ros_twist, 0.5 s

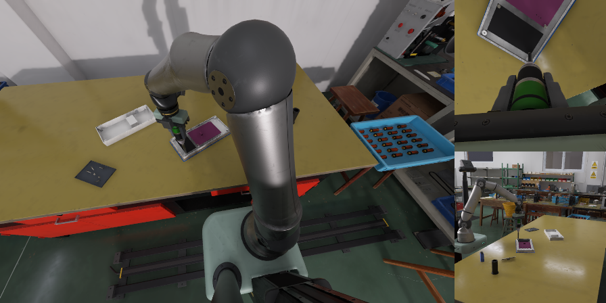R 435 271 161, -1 1 -100, -41 -91 0, 37. Base. Camera 2 139 643, 55 -9 -83, -16 -99 0

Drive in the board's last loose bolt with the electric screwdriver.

twist: {linear: {x: 0.045, y: -0.064, z: 0.080}, angular: {x: 0.00, y: 0.00, z: 0.00}}
gripper: {position: 0.027}
cmd_vel: {linear: {x: 0.000, y: 0.000}, angular: {z: 0.000}}
